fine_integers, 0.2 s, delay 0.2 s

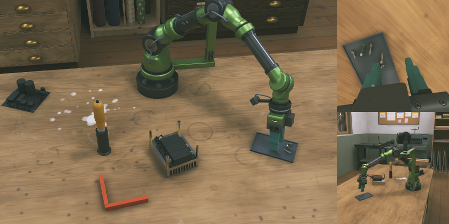R 438 346 66, 22 2 -98, 79 -60 16, 47. Camera 1372 -139 1070, -74 10 -66, 13 99 0
43765,34591,6649,27209,13738,3166,4672

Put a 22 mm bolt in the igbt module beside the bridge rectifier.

43169,35441,6613,29005,11806,6163,2098
